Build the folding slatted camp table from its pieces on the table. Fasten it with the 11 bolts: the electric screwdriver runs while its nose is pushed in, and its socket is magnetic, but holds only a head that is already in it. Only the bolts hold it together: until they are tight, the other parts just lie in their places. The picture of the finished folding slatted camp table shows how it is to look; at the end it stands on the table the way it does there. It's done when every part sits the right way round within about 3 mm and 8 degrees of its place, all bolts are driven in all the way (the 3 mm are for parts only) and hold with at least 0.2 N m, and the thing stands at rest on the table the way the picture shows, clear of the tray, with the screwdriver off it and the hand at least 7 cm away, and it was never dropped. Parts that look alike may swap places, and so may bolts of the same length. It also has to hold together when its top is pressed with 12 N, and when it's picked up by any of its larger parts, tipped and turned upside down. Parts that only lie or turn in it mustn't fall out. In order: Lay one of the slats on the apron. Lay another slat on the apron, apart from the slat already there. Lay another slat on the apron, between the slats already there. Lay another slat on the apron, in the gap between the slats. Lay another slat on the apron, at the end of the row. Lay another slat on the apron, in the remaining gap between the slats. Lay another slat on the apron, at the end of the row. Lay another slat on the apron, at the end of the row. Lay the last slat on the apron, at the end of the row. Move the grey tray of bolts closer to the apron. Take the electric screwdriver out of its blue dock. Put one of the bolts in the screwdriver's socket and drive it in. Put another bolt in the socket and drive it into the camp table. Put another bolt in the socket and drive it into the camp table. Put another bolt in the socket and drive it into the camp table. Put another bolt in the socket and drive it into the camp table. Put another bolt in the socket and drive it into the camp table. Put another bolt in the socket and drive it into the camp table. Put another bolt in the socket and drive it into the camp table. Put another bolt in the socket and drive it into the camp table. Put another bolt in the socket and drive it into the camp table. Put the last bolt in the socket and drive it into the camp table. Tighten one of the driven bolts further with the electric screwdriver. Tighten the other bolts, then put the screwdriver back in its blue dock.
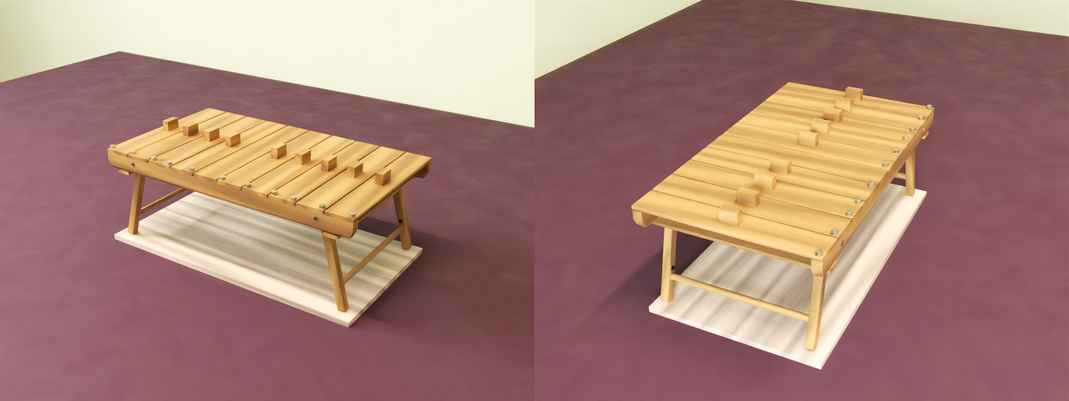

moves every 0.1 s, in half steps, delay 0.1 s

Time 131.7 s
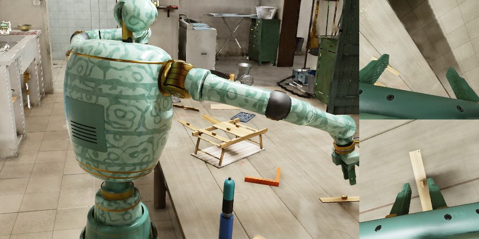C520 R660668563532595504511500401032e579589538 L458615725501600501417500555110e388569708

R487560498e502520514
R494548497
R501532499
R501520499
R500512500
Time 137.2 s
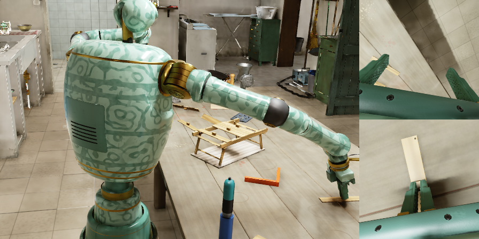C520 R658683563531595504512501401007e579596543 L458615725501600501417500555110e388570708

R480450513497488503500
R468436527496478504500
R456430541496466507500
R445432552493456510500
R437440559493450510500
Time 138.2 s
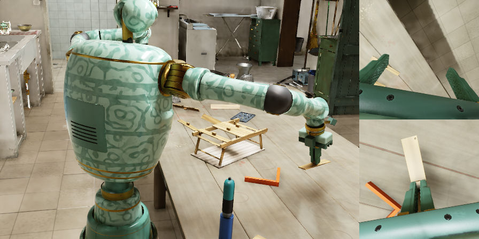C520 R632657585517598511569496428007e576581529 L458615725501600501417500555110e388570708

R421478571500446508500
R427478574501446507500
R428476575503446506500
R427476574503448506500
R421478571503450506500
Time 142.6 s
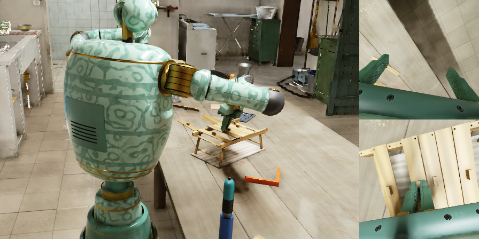C520 R554654653478595524574500567007e582596570 L458615725501600501417500555110e388569708

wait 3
R500500500
R500502500
R500506500
R500506500
hold
hold
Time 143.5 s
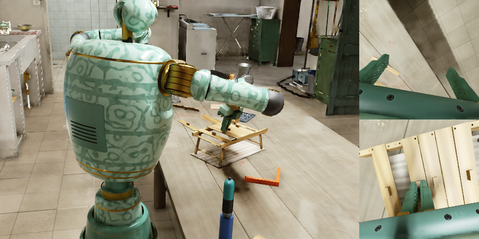C520 R554655654479595523574500567007e582596570 L458615725501600501417500555110e388569708

hold
R500500497
R500500497500500500517
hold
hold
hold
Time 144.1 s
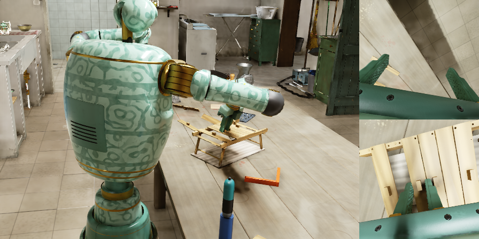C520 R554655653478595524574500567024e582597570 L458615725501600501417500555110e388569708

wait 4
R499498501
R497490503
R494480505500500500505
R487468515
R479458525500500500510
R474456530
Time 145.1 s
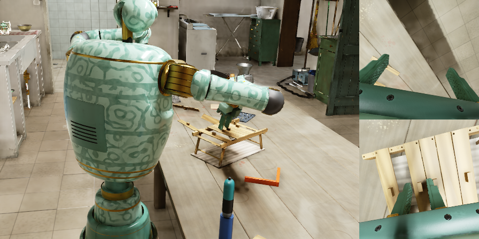C520 R553651655478595524574500567029e582595572 L458615725501600501417500555110e388569708

R472460529500500500506
R478472523
R487486515
R494494508
hold
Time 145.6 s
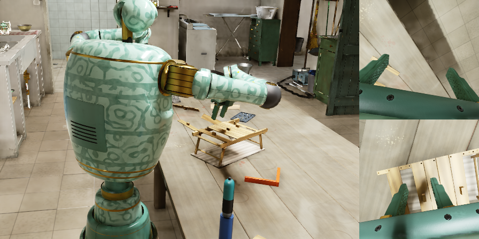C520 R547643662478595523574500567044e582593580 L458615725501600501417500555110e388569708

hold
R499500499
hold
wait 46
R500498489
R504498475
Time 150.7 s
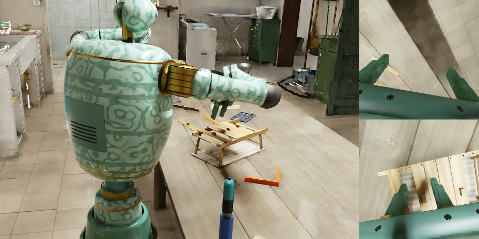C520 R547643662478595524574500567044e582593580 L458615725501600501417500555110e388569708

R512500448
R518500420499498499500
R525502400497496497500
R529504393496494496500
R530504395496492496500
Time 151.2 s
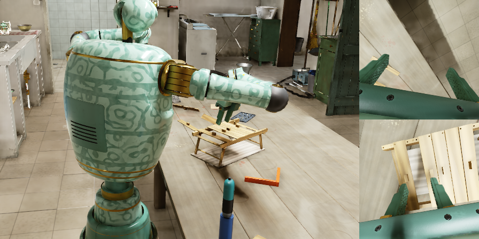C520 R552643643480595522573500568044e584591564 L458615725501600501417500555110e388569708

R530502398495492494500
R532504396493492493500
R529506396493490493500
R532508391493490493500
R533508386493490493500
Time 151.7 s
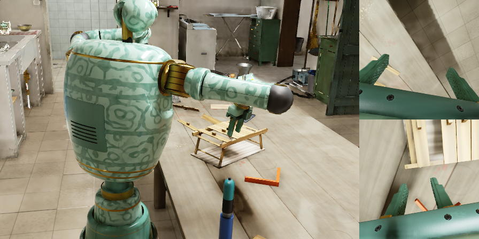C520 R560645616484597517567498574044e580583537 L458615725501600501417500555110e388569708

R533512386493490493500
R533516389493488493500
R535516394493488493500e444464432
R536516398492488491500
R535518396492488491500
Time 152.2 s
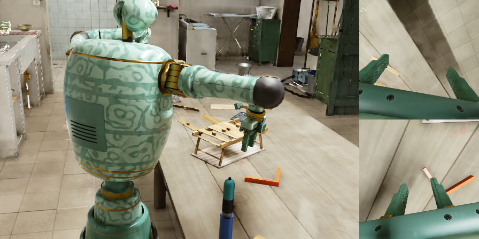C520 R570649587490599511559497580044e566572514 L458615725501600501417500555110e388569708

R529522393490488493500
R529528396490490493500
R529536399492488491500
R525542413493488493500e472488485
R525546424493492496500
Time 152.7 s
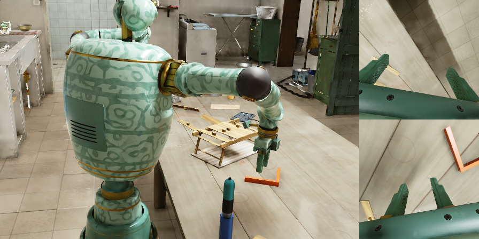C520 R579657559496600503550499587044e553563504 L458615725501600501417500555110e388569708

R519542450494494497500
R509532472
R500518489
R500506497499500499500
hold
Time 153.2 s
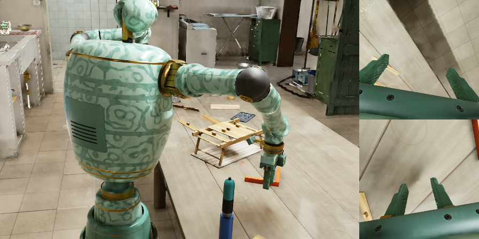C520 R582665550498600500546501589044e552564503 L458615725501600501417500555110e388569708

hold
hold
B499498496
B494492484
B487485467
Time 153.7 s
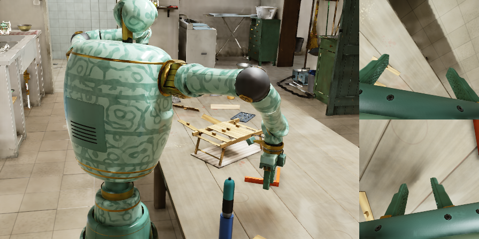C520 R582665548498600499547501588044e553564503 L459615725501600501417500556110e389570708

B481478453
B477474443
B476473442
B479476448
B484482460
